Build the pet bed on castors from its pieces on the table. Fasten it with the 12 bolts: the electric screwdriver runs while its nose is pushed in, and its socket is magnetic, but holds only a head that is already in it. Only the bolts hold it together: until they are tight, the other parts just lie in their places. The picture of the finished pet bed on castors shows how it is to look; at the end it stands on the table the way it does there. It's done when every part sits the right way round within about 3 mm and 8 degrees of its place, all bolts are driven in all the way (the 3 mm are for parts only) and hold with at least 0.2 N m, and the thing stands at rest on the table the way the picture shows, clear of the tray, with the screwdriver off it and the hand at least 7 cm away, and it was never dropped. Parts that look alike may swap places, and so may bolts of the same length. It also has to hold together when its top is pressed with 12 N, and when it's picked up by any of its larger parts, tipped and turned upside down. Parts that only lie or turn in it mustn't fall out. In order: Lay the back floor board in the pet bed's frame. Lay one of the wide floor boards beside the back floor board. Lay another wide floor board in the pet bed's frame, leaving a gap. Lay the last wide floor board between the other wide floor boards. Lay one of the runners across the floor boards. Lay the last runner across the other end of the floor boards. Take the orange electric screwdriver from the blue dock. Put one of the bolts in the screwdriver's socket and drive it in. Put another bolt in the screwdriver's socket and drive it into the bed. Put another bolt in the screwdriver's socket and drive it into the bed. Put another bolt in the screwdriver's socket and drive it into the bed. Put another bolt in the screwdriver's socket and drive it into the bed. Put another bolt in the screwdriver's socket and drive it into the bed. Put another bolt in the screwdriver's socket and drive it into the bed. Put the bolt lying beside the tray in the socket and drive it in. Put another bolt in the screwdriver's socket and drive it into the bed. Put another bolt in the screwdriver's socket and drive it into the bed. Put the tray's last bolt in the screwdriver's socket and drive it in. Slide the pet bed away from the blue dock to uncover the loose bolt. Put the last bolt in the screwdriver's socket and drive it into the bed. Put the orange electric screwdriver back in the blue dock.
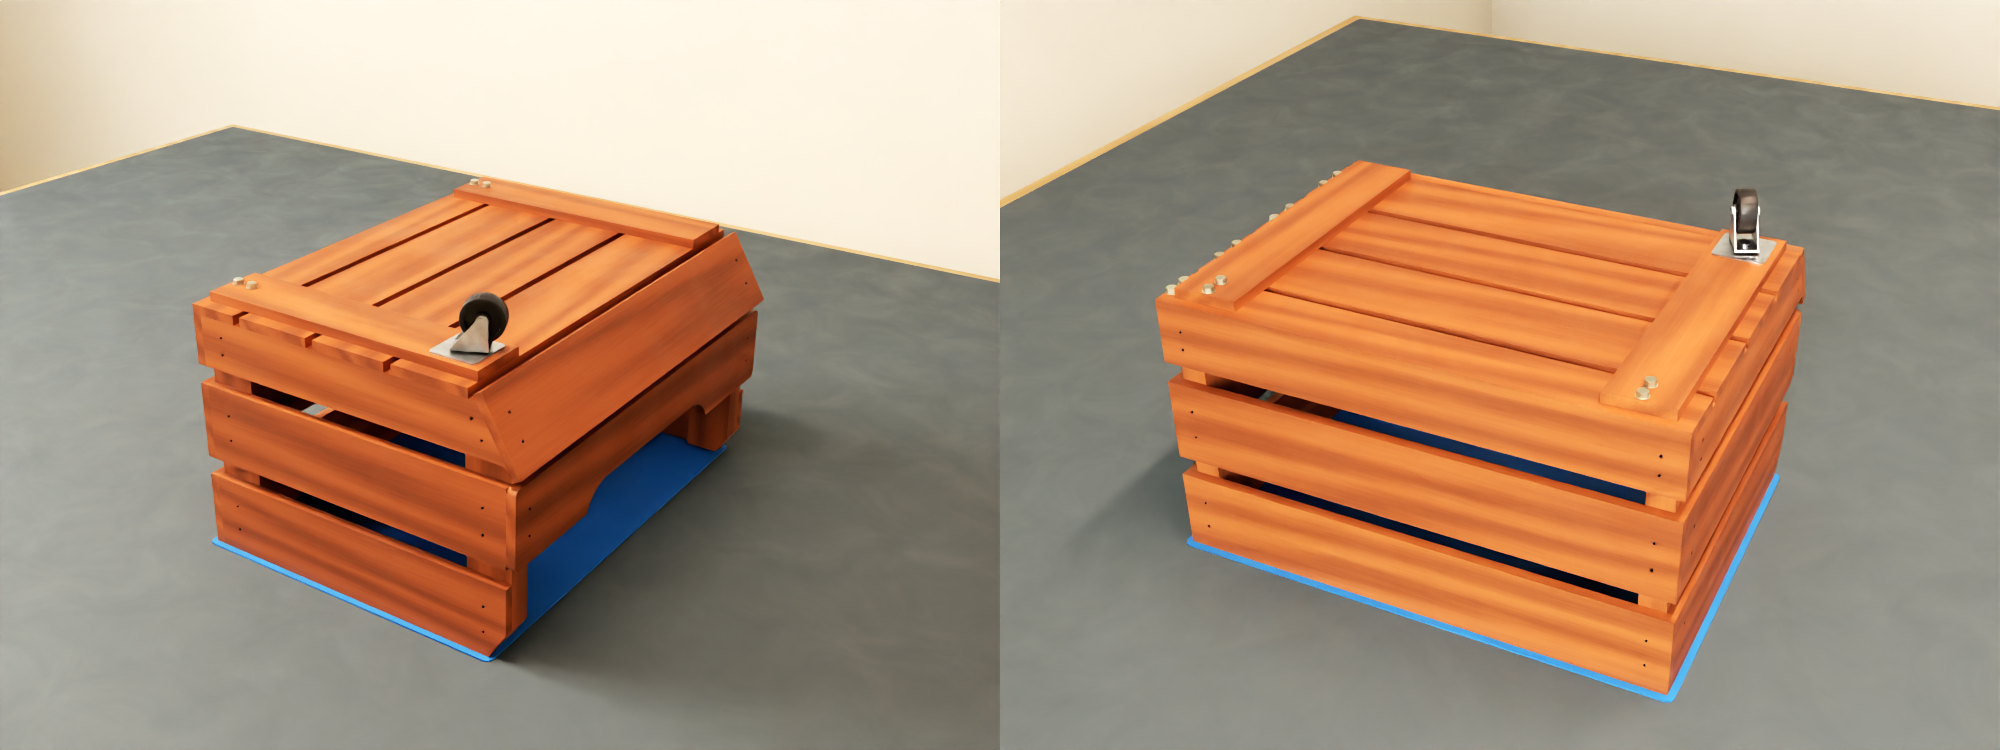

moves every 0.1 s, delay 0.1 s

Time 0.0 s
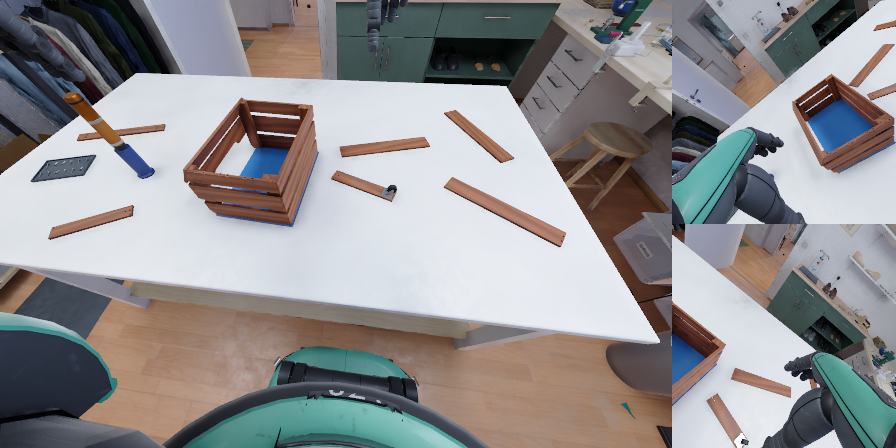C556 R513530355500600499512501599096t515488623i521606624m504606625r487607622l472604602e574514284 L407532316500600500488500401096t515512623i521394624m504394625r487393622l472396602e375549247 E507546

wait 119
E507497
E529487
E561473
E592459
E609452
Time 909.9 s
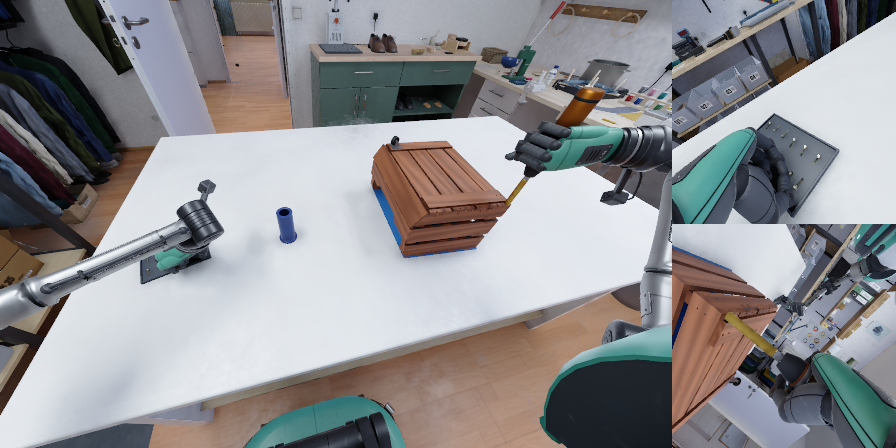C547 R591552353452513587414515451000t535564603i520537568m506536568r491532564l478531561e605580259 L416622325498597523599500511000t518461606i520448608m507456564r490458557l479459552e393564249 E486537

hold
hold
Rr499511490
Rm500510491
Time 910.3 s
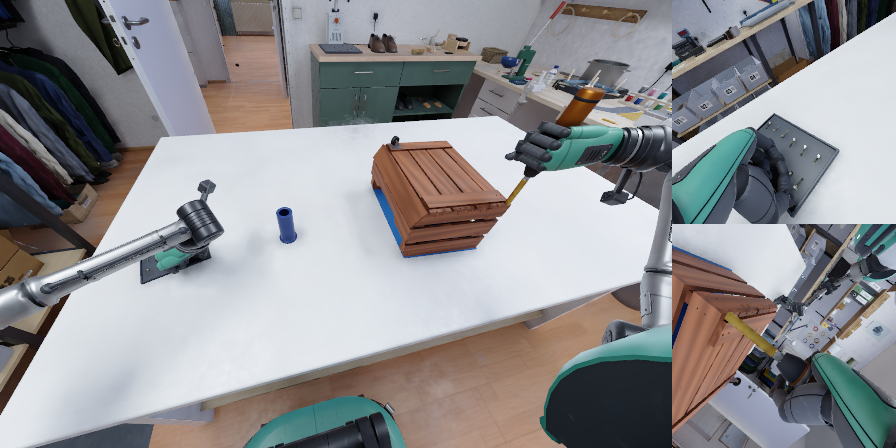C547 R591552353452513587414515451000t535564603i520537568m506536568r491532564l478531561e605580259 L416622325498597523599500511000t518461606i520448608m507456564r490458557l479459552e393564249 E486537

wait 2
R500503500 L501499500
R500502500l499510486 L501497500
R500500500 L500493501
R501498499 L500487502500501500500
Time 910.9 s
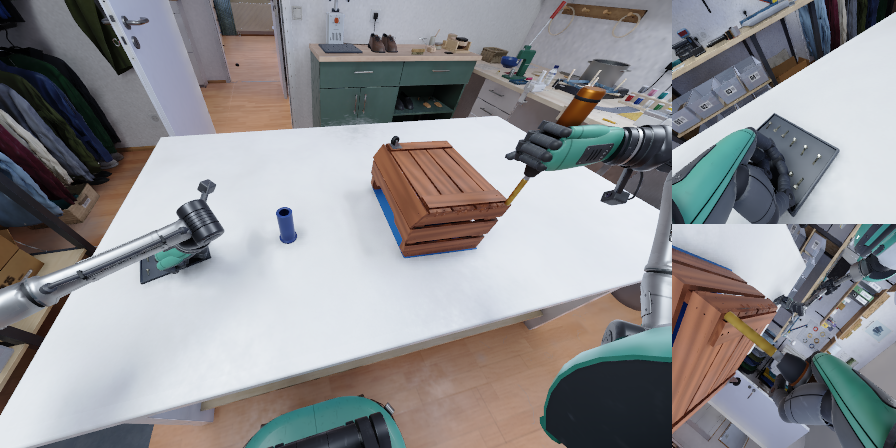C547 R591552353452513587414515451000t535564603i520537568m506536568r491532564l478531561e605580259 L416621325497597523599500511000t518461606i520448608m507456564r490458557l479459552e393563249 E486537

R501496498 L501478506500504499500t501497499
R501496498 L501472512501507499500
R501494498 L502466519502512499500
R500490499 L503462525503516498500
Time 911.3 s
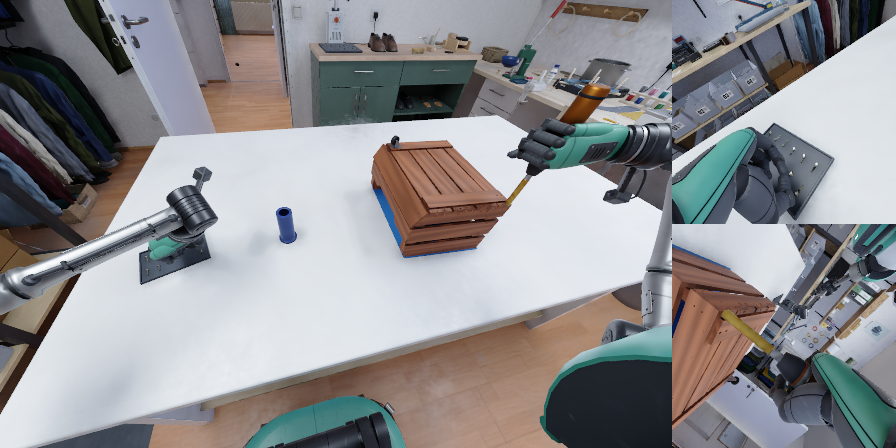C547 R591551352452512587414515451000t535564603i520538568m506536568r491532564l478531561e604580259 L416612328500597524600499503000t518461606i520448608m507456564r490458557l479459552e391559249 E486537

R496486499 L504461528504518498500e496481505
R490484500 L503462529504518498500
R479482501499501500500 L503461529504519499500
R469480502e499499502 L502460528504519499500i500504497
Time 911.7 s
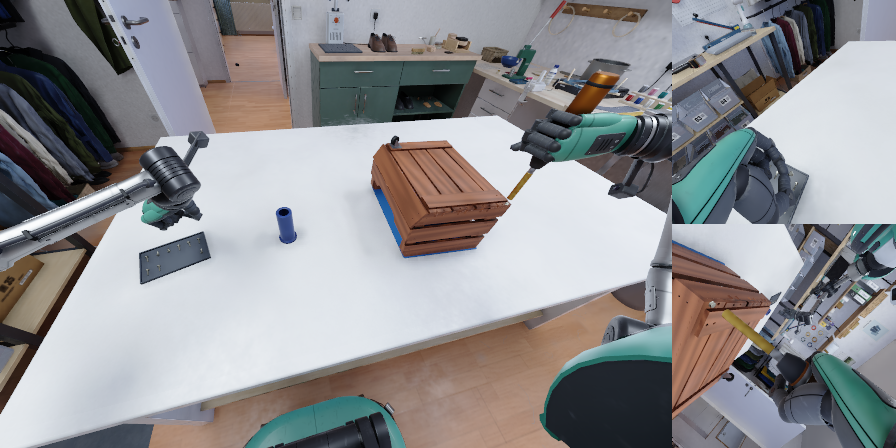C547 R588545352452511587414515451000t535564603i520538568m506536568r491532564l478531561e605579260 L418596340509596527597497478000t518461606i520448608m507456564r490458557l479459552e390552251 E486537

R460478502499502500500 L500458525505520500500
R456476501m499510492 L499456522506522502500
R455477502500502500500 L497457520506523503500
R455477503500502500500 L497458518506523503500e493484495
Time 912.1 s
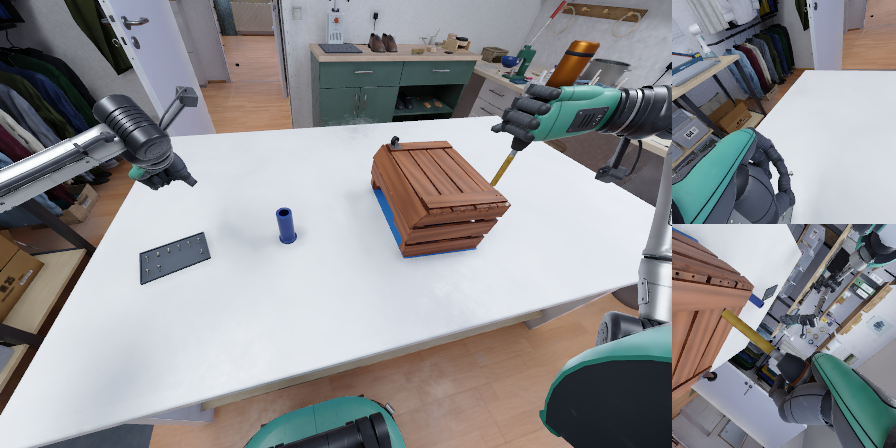C547 R572537353455512588413514453000t535564603i520538568m505536568r491532564l478531561e604578263 L418578351516594529586501449000t518461606i519449608m507456564r490458557l479459552e389546251 E486537

R454477503500502500500 L498462516507522502500
R454477502500502500500 L500468513508523501500
R454478501500502500500i500508489 L503476510508523500500
R453480501500502500500e501487514 L505483508507523499500
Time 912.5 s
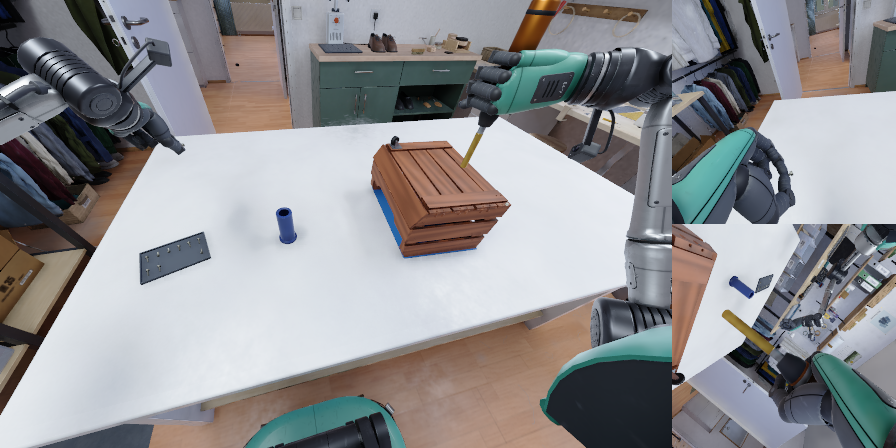C547 R553528355458513590411514456000t535564603i520538568m505536568r491532563l478531561e604574268 L418563358524592532565509424000t518461606i519449608m507456564r490458557l479459552e386542248 E486537

R452486502500502500500 L509490506507523497500
R452492502500502500500 L512496504508522494500
R451497502500502500500 L517505501509521490500
R450500502500502500500 L520511499508519487500
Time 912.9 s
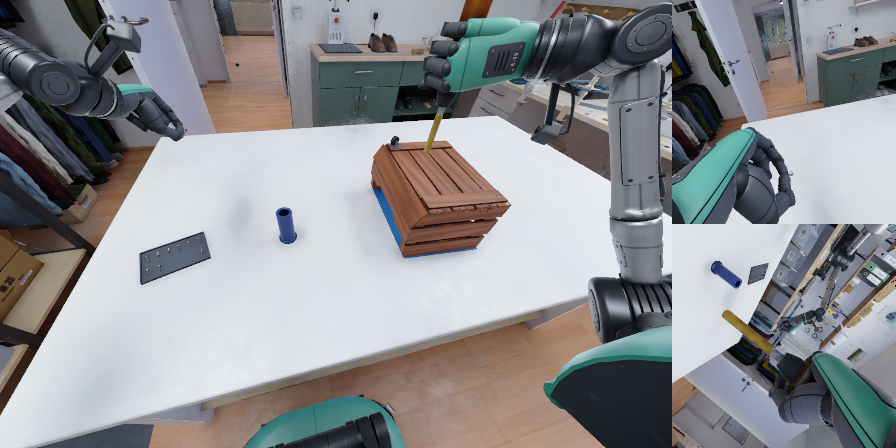C547 R533523356461513591410515459000t535564603i520538568m505536568r491532563l478531561e602569275 L423559360539587531538516409000t518461606i519449608m507456564r490458557l479459552e384545245 E486537

R449501502500502501500 L521515498508517485500
R449501502500502501500 L521516497508515483500
R450501502500502500500 L519519495508512481500e500521491
R450501503500502500500 L517520493507509478500
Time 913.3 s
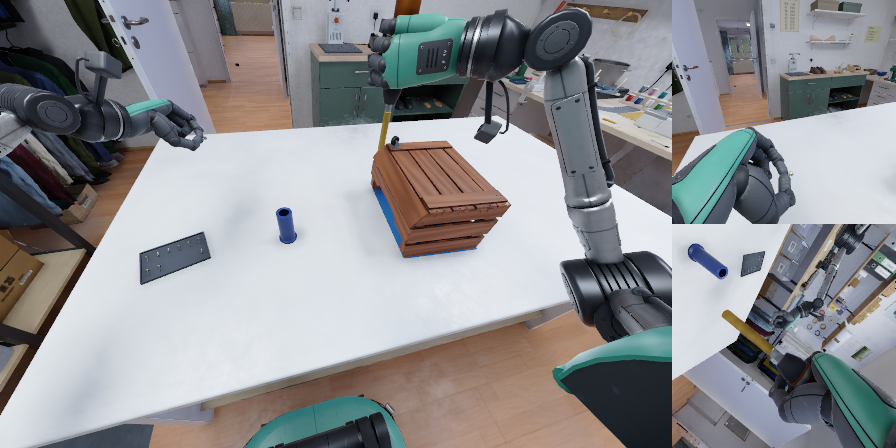C547 R512524357464513592409515462000t535564603i520538568m505536568r491532563l478531561e594568284 L433564359563572529519521404000t518461606i519449608m507456564r490458557l479459552e384553241 E486537

R449500503500502500500 L515521492506506476500i501504498
R448500503500502500500 L515522492505505476500
R448502503500502500500e459502518 L512524491505503476500
R450505503500502500500m500510491 L507525491504500476500
